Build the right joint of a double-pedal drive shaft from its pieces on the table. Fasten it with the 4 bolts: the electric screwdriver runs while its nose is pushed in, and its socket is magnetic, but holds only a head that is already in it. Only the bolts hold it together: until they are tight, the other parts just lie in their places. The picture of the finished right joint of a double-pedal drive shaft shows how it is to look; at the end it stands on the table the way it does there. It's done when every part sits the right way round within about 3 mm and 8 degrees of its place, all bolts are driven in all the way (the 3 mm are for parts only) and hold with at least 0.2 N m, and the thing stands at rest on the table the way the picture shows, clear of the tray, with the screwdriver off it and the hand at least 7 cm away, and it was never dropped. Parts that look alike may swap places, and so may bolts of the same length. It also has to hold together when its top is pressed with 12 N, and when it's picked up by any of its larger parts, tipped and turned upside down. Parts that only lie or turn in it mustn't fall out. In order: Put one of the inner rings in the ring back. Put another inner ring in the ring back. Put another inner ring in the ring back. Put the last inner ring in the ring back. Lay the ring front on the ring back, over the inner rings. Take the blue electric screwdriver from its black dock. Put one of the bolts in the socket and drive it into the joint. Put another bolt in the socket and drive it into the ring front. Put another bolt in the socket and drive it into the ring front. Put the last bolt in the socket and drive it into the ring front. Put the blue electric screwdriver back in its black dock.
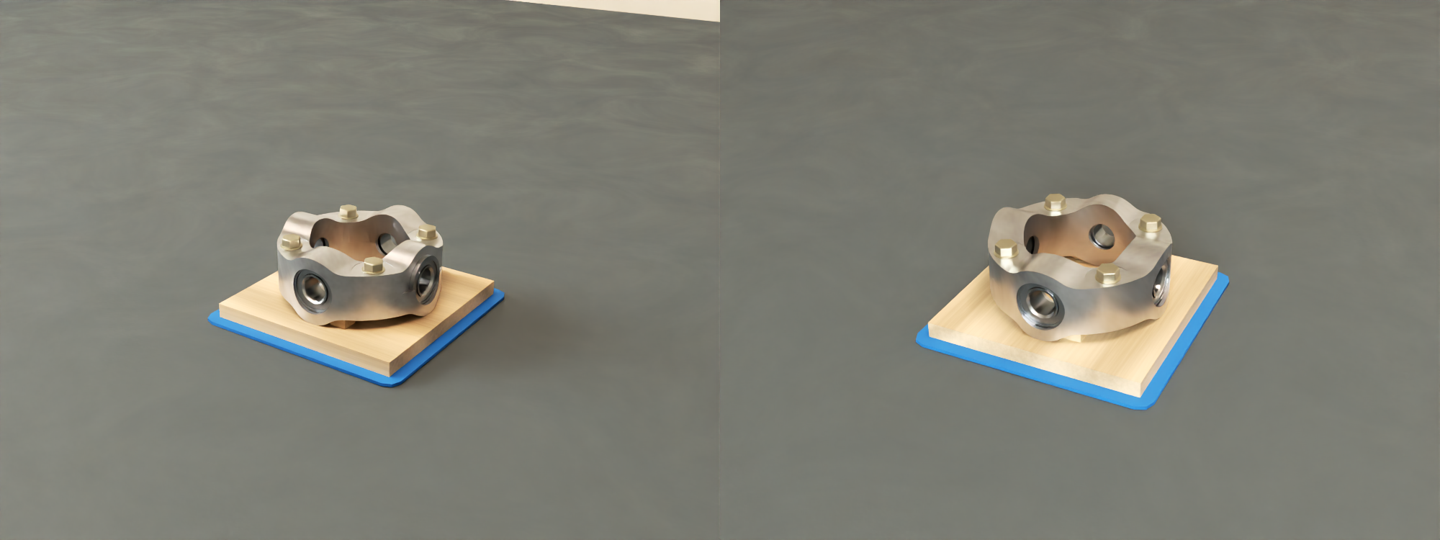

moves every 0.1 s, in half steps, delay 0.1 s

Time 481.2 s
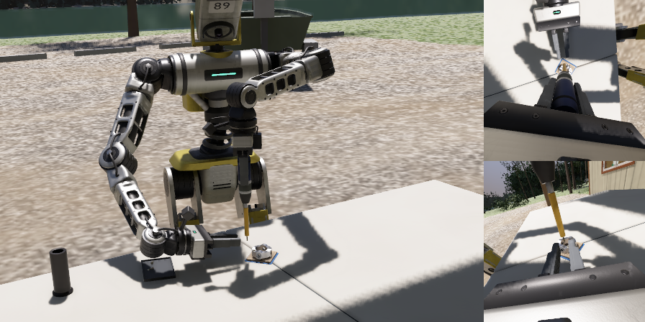C516 R491655603593520531532498405017e408610641 L500617606500600500504500600033e551551656

R425500491475496550500 L545502517
R421496489471496556500 L547502517
R417494485472494558500 L541508515
R415496483472494560505 L533512514
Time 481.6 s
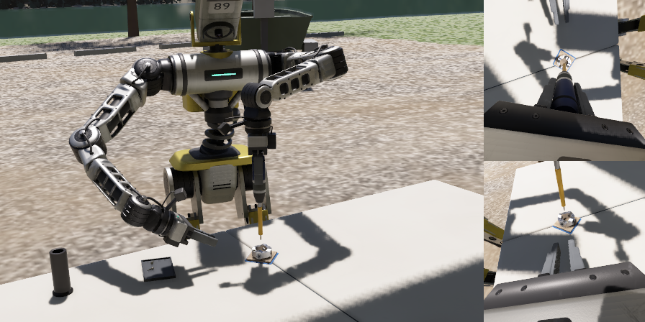C516 R474655600576560525536493407017e390595638 L510619609500600500504500600033e560551659

R415502481474492560500 L521518511
R415508481474492560497 L510518507
R417512481476490562500 L502514504
R417514481476490562500 L500508502
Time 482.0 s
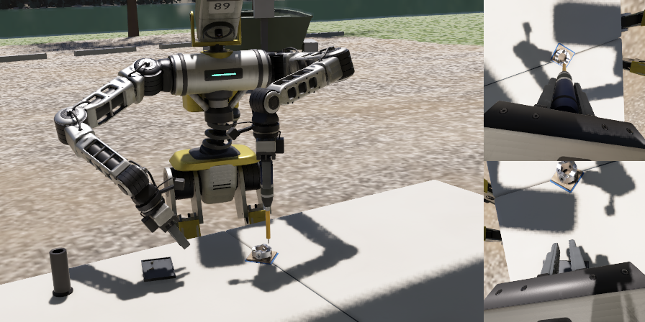C516 R456656596540590514545493411019e384583636 L513622611500600500504500600033e563552660

R421518483478490558500 L500504500
R429522484481492549500
R449526489486494537500
R468528494492496525500
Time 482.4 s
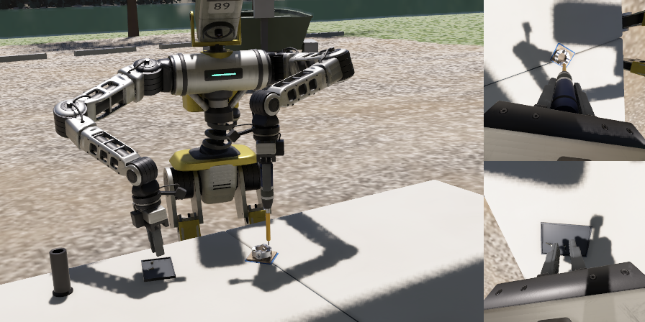C516 R441660593505600501551499414019e385580634 L513623611500600500504500600033e563553660

R484526499495498512500
R494520500
R498512502
hold
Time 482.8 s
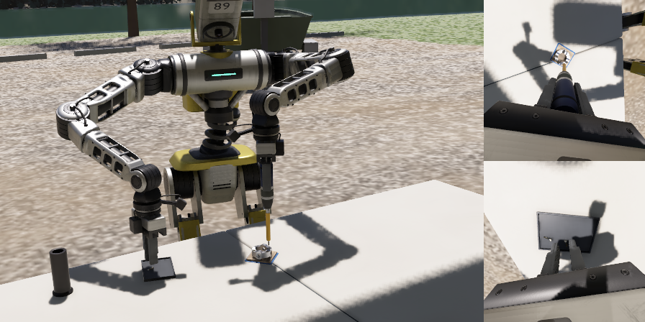C516 R439665593500600499552500415019e386581634 L513623611500600500504500600033e563553660

hold
hold
hold
hold
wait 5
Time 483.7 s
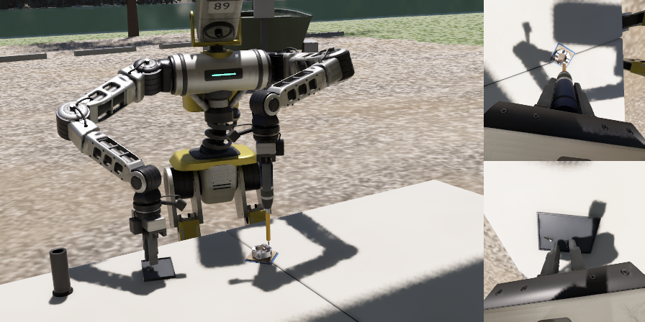C516 R439665593500600499552500415019e386581634 L513623611500600500504500600033e563553660

hold
hold
hold
hold
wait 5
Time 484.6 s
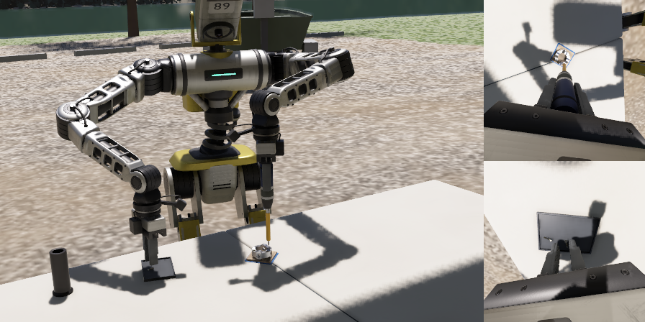C516 R439665593500600499552500415019e386581634 L513623611500600500504500600033e563553660

hold
hold
hold
hold
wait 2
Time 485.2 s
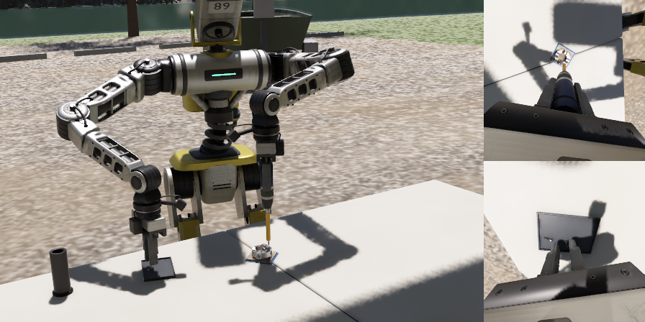C516 R439665593500600499552500415019e386581634 L513623611500600500504500600033e563553660

hold
hold
hold
hold
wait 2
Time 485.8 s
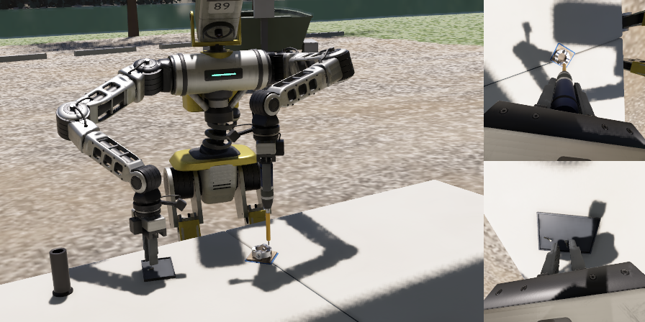C516 R439665593500600499552500415019e386581634 L513623611500600500504500600033e563553660

hold
hold
hold
hold
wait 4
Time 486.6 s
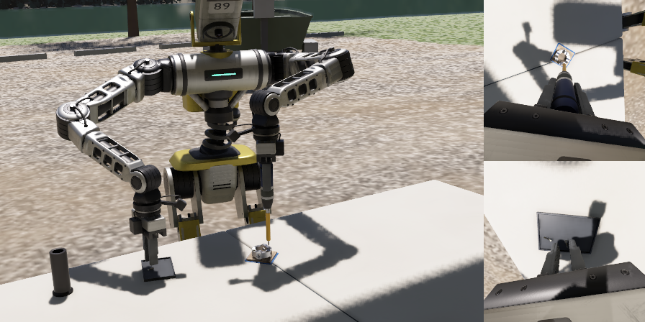C516 R439665593500600499552500415019e386581634 L513623611500600500504500600033e563553660

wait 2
R500500500500500500496
R500502498
R500506496500502500496 L502500498
R500512494500504500500 L502502498
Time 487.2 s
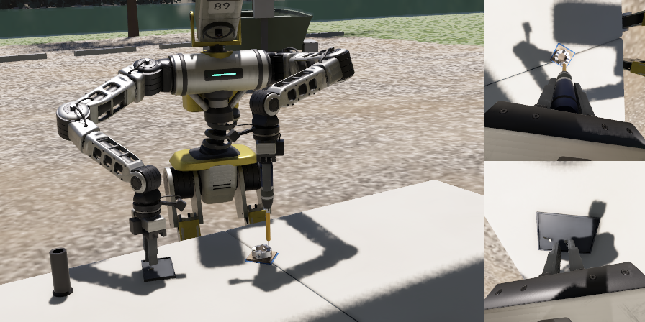C516 R439665593500600499552500414011e387581634 L513623611500600500504500600033e563553660

R500518494500504500500
R500518496 L498502500
R500516498 L498504500
R500510498 L500506500
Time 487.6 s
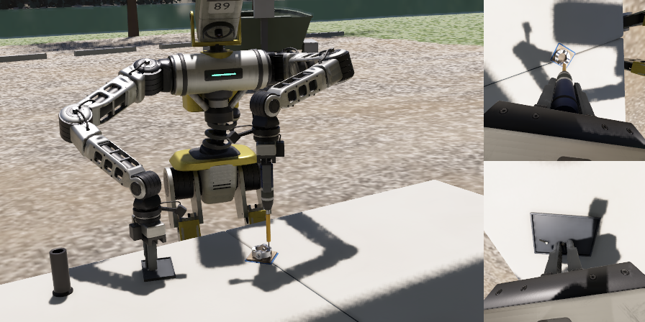C516 R439669592500600499550500414011e388583634 L513624611500600500504500600033e563554660

R500506498 L502504498
hold
L500504500
R500502498500500500489
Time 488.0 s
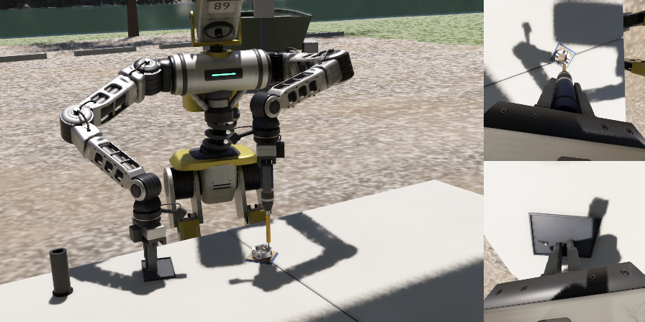C516 R439669592500600500550500414011e389583634 L513624611500600500504500600033e563554660

hold
hold
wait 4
R502500498
R504496498
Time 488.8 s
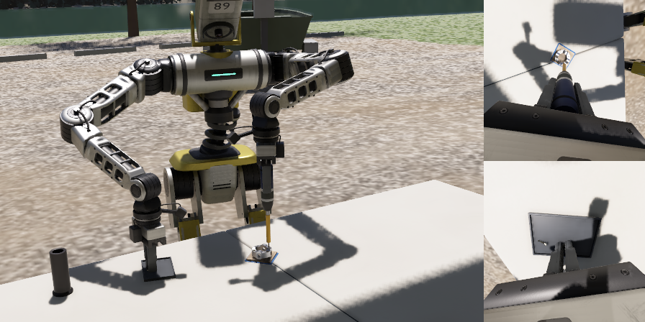C516 R439669591500600500550500414006e389584633 L513624611500600500504500600033e563554660

R508496498
R512498497
R510502495
R506504496500500500514
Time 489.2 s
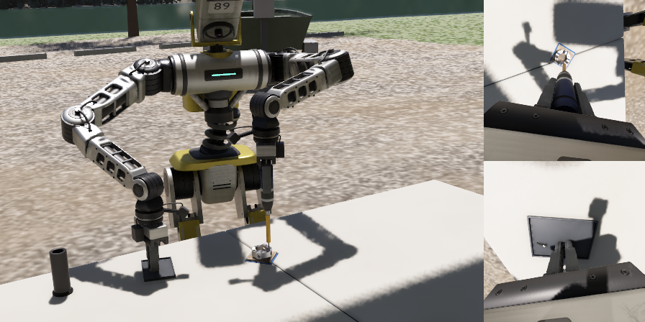C516 R441669591500600499550500414006e390584633 L513624611500600500504500600033e563554660

R502504498500500500506
hold
hold
hold
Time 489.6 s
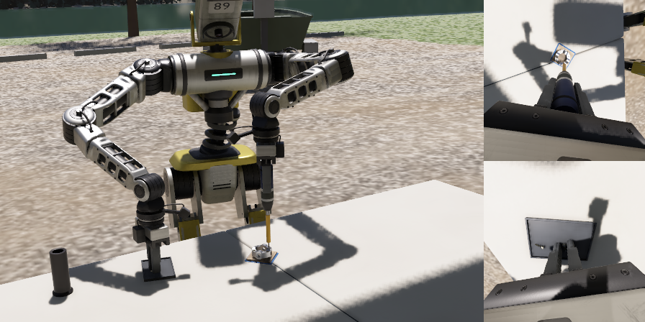C516 R441669591500600499550500414012e391584633 L513624611500600500504500600033e563554660

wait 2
R498498500
R498494500500500500505
R496486498
R492478497
R490480495
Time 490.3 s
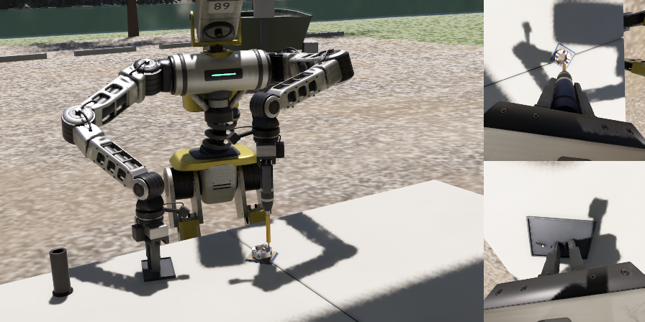C516 R440666590500600499550500414017e389583633 L513624611500600500504500600033e563554660

R492486495
R494492496
hold
R500500500500500500503
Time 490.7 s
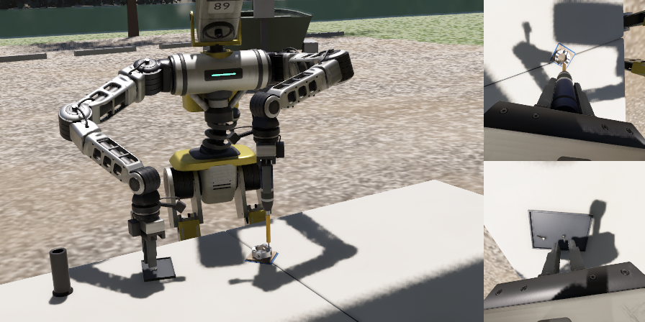C516 R438664590500600499550500414017e388582633 L513624611500600500504500600033e563554660

hold
R500500500500500500496
hold
hold
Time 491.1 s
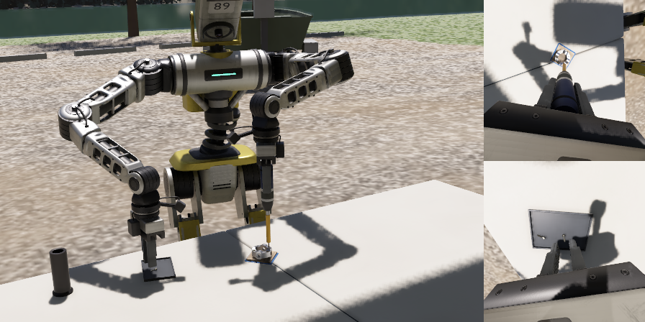C516 R438664590500600499550500414016e388582633 L513624611500600500504500600033e563554660

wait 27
L500506500
L500508500
L500508500
L500508500
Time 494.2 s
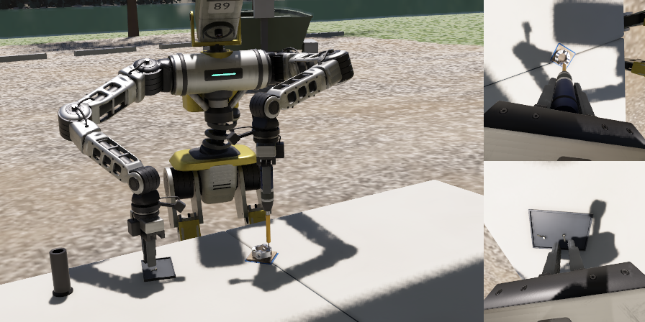C516 R438664590500600499550500414016e388581633 L513625611500600500504500600033e563554660

hold
hold
hold
hold
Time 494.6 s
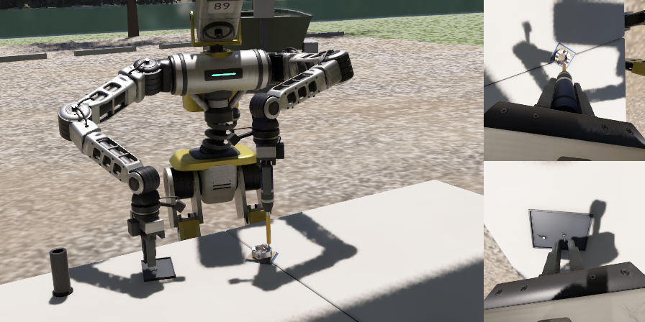C516 R438664590500600500550500414016e388582633 L513626611501600500504500600033e563554660

hold
R500500500
hold
R500502500500502500496 L500498500
R500504500500508500500 L500502500
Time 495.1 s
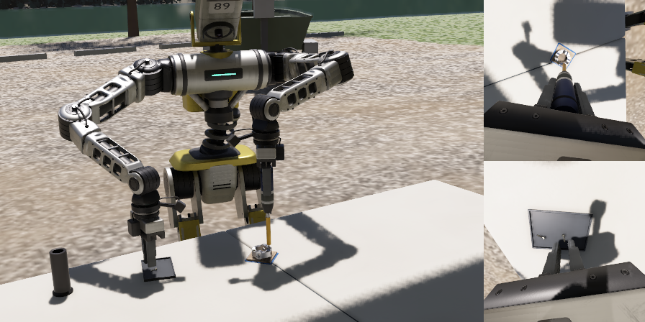C516 R438664589500600499550500413011e388582633 L513626611501600500504500600033e563554660

R502508498500514500500 L500508500
R502514498500516500500 L500510500
R502520498500514500500 L500512500
R502520500500510500500 L500512500
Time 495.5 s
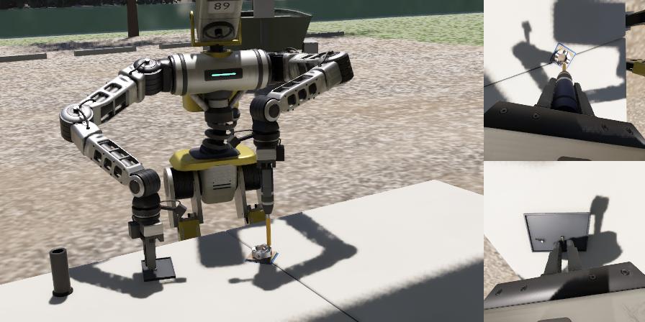C516 R439667589500600500540500409012e389583633 L513627611501600500504500600033e563555660

R500516500500504500503 L500510500
R500510498 L498510500
R500506498500500500497
hold
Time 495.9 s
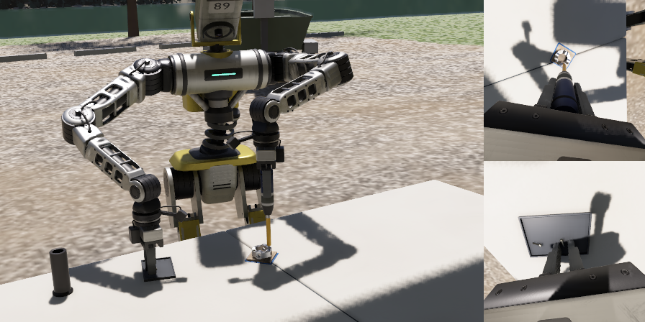C516 R439669589500600499539500408015e390584633 L513627611501600500504500600033e562555659

hold
R500504500500500500485
L500510500
hold
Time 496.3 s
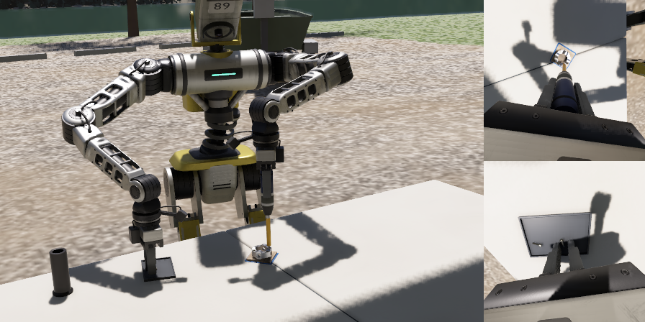C516 R439669589500600500539500408002e390584633 L513627611501600500504500600033e562555659

hold
R500506498 L500508500
hold
hold
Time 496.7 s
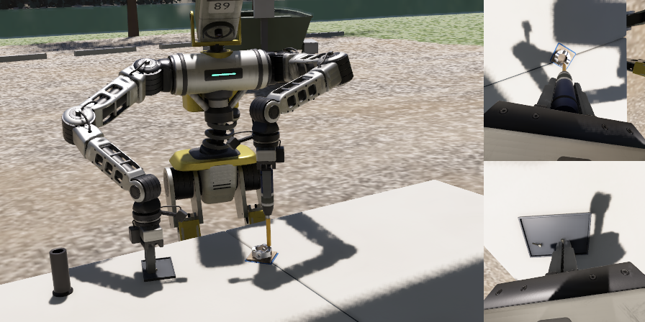C516 R439669589500600499539500408002e390584633 L513628611501600500504500600033e562555660

L502508498
hold
hold
L500508500
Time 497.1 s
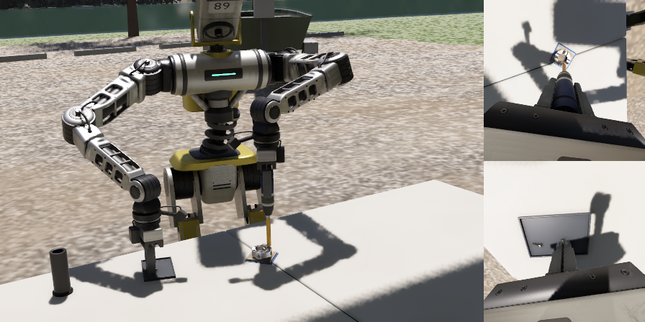C516 R439669589500600499539500408002e390584633 L513628611500600500504500600033e563556660

hold
L498508500
hold
hold
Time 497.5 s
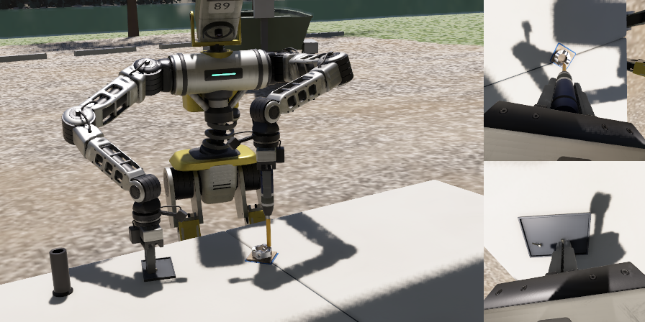C516 R439669589500600499539500408002e390584633 L513628611501600500504500600033e562556660

hold
hold
hold
hold
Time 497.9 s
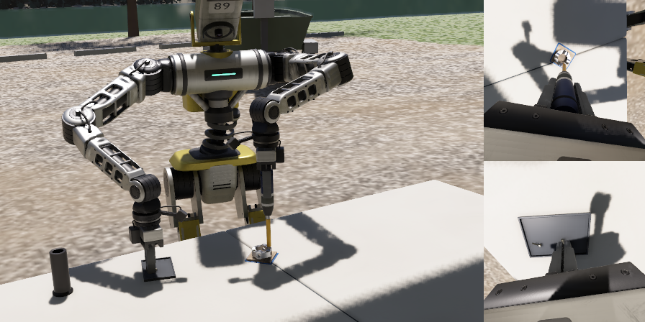C516 R439669589500600499539500408002e390584633 L513628611501600500504500600033e562556660

L498510498
hold
hold
hold
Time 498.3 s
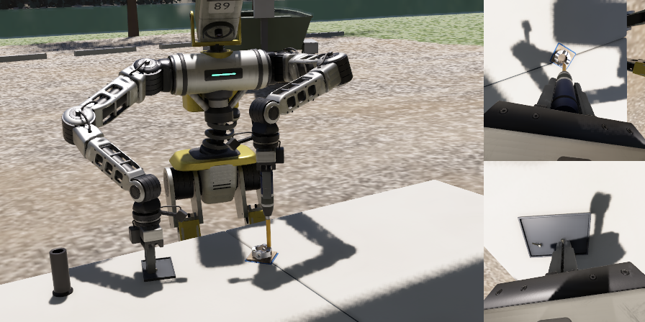C516 R439669589500600499539499408002e390584633 L513628611501600501504499600033e562556659

hold
L500508498
hold
hold
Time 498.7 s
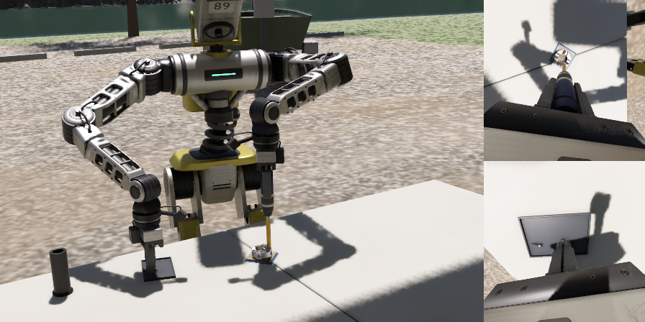C516 R439669589500600499539499408002e390584633 L513628610501600501504499600033e562556659

L500508500
hold
hold
hold
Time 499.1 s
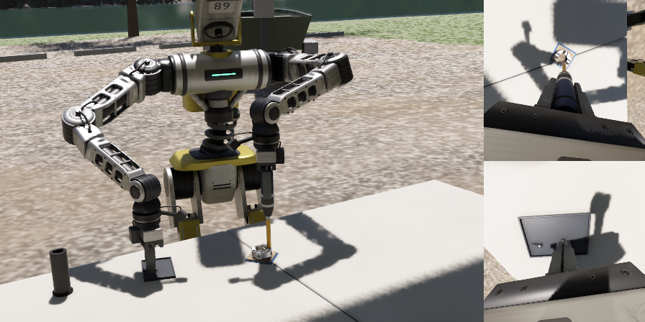C516 R439669589500600499539499408002e390584633 L513628611501600500504500600033e562556659

L500508500
hold
hold
L502508498
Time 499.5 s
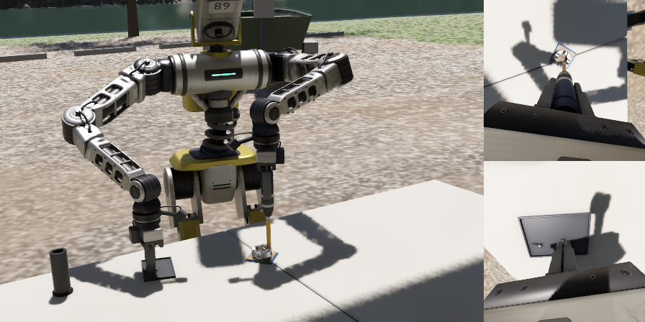C516 R439669589500600499539499408002e390584633 L513628611501600500504500600033e562556660

hold
hold
hold
hold
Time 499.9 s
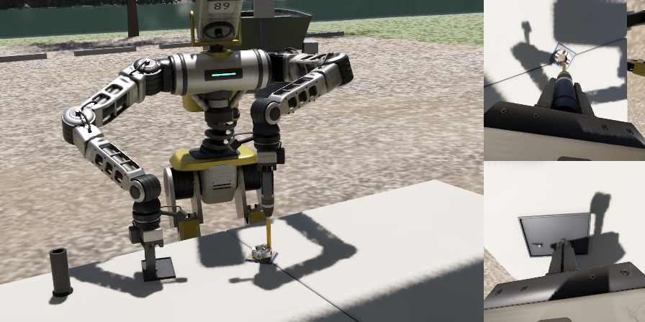C516 R439669589500600499539499408002e390584633 L513628611500600501504499600033e563556660

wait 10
R500500500
R500494500
R502482500502500498500
R508470503504500494500
R526462506505500484500
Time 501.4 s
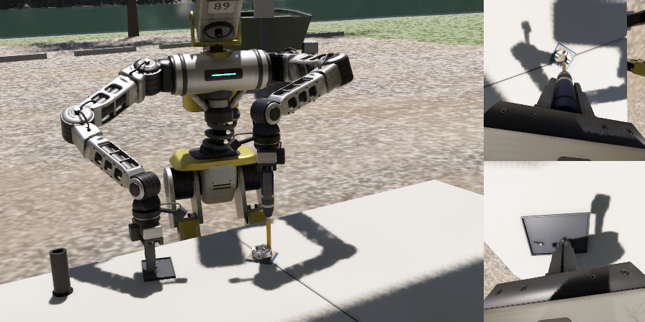C516 R440665590503600501539500408002e389583633 L513628611500600501504499600033e563556660

R547460511510502473500
R565464518516504461500
R582468525519504449500e492506506
R592474530520504443500
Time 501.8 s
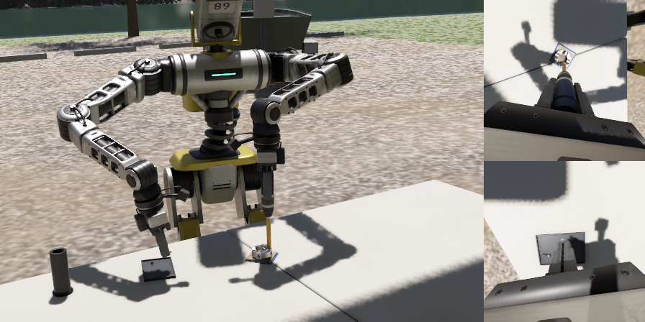C516 R453658593529595510536499407002e387583634 L513629611500600501504499600033e563556660

R594480530520504443500
R594488530522504442500
R594492530522504442500
R590498528521504447500
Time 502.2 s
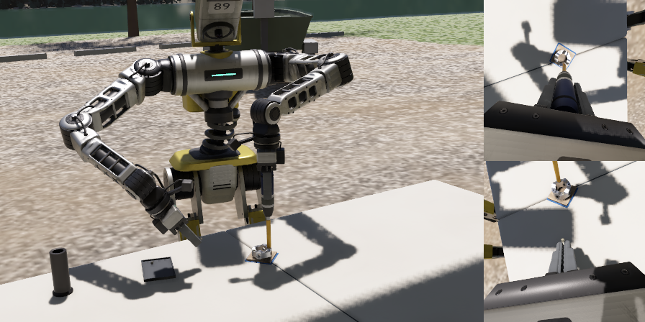C516 R473654600566572522533499406002e390591636 L513628611500600501504499600033e563556660

R584500525519504451500
R576506523516504461500
R568510522510502473500
R555512519505502486500
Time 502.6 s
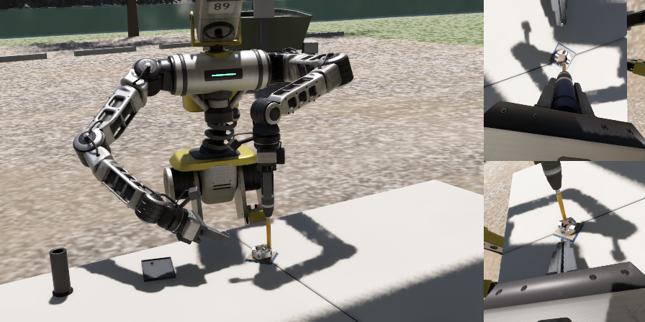C516 R490655605584547527531500405002e398603639 L513628610500600501504499600033e563556660

R543514513502502494500
R529512508
R520508507
R510504503
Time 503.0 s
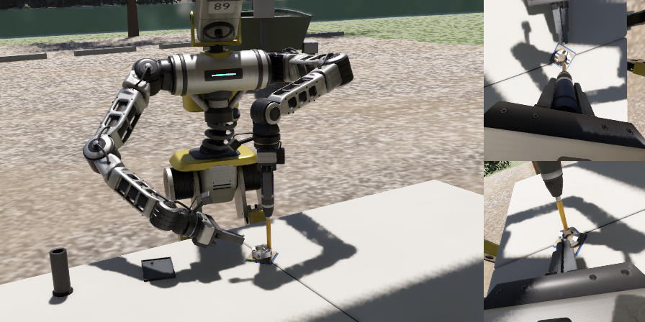C516 R497658607585544527530500405002e402606639 L513628610500600501504499600033e563556660

R504502502
hold
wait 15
R504500500 L500506500
R510502503 L500504500
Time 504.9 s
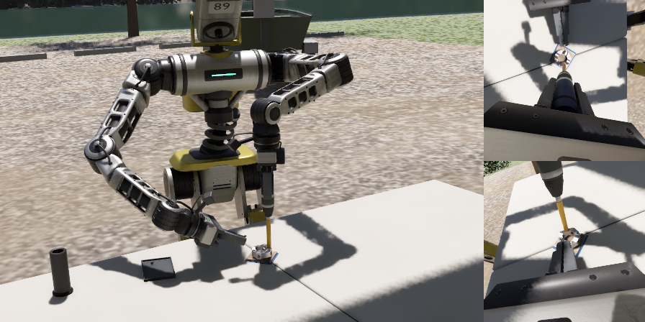C516 R498658607585544527530500405002e403606639 L513628611500600501504499600033e563556660

R520502507
R527504508 L500502500
R529508508
R522512507 L500500500
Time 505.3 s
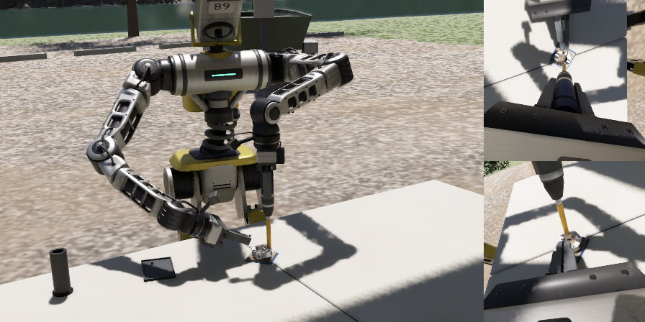C516 R503659609585544527530500405002e406607639 L513628611500600500504500600033e563556660

R512512503 L500500500
R506512502 L500500500
R504508502 L500498500
R502504500 L500496498
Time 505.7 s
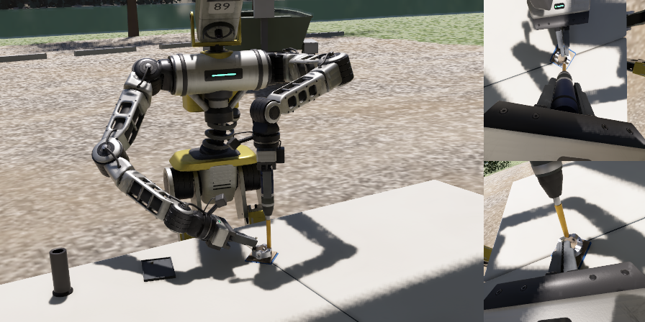C516 R505661610585544527530500405002e408609639 L513628611500600500504500600033e563556660

L498490498
L498482498
L498472500
R498498500 L498464500
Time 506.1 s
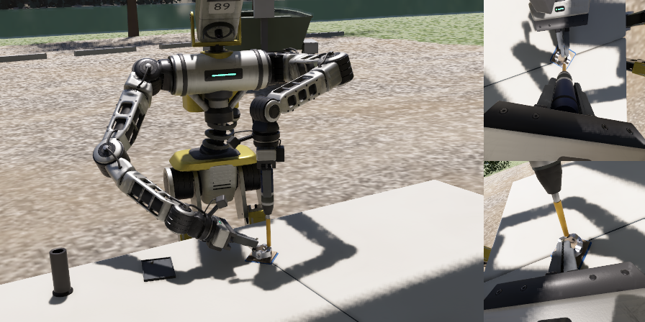C516 R505661610586544527530500405002e408609639 L513626610500600500504500600033e563554660

R496492498500498498500 L492456499
R494486496502498494500 L482454493
R490482493505500486500 L471460488
R485484489508500475500 L461470484
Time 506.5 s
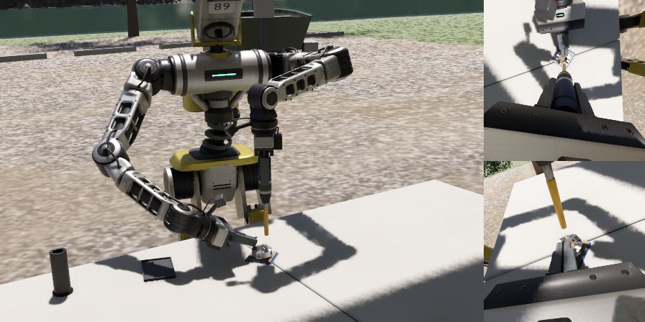C516 R504659609587541528531500405002e408609640 L510617609500600500504500600033e560550659

R481486485512500467500 L457480483
R481488485512500463500 L459484483
R483490487510500465500 L467486484
R489492491508500475500 L477488489
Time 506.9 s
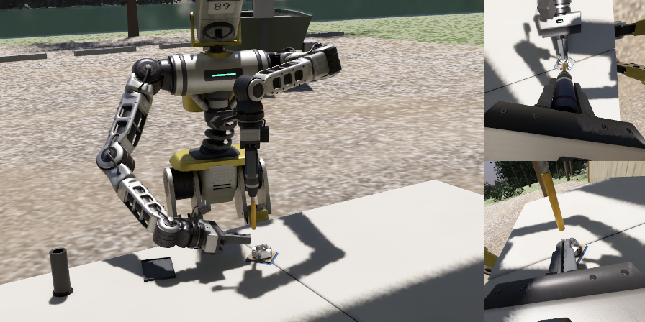C516 R500656606594514530531500405002e413614642 L501612606500600500504500600033e551550656

R494496494505500488500 L488490495
R498498496502500494500 L494494498
hold
R500500500
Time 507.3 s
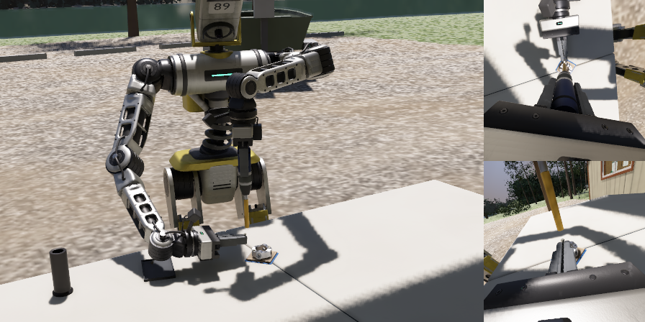C516 R499655605595507531531500405002e417615642 L499611605500600500504500600033e549549656

hold
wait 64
L498500500
L496504498
L494510498
